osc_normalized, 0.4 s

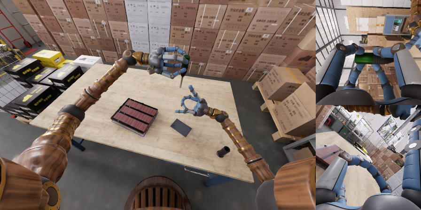R 632 -160 260, 34 92 19, 94 -35 0, 0, tips 0 -8 162, 134 0 167, 0 7 162, -134 0 167. L 641 -134 528, -18 -98 -1, -71 14 -69, 39, tips 0 31 176, 30 2 177, -1 -28 176, -28 -2 176. Base. Head 0 50. Camera 114 -1 835, 64 0 -77, 0 -100 0

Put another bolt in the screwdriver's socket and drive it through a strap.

[-0.001, -0.001, 0.002, 0.000, 0.000, 0.000, 1.00, 0.000, 0.000, 0.000, 0.000, 0.000, 0.000, 0.000, 0.000, 0.000, 0.000, 0.000, 0.000, -0.015, -0.055, -0.184, 0.005, 0.001, -0.224, 0.76, 0.000, 0.000, 0.000, 0.000, 0.000, 0.000, 0.000, 0.000, 0.000, 0.000, 0.000, 0.000, 0.000, 0.000, 0.000, 0.000, 0.000]
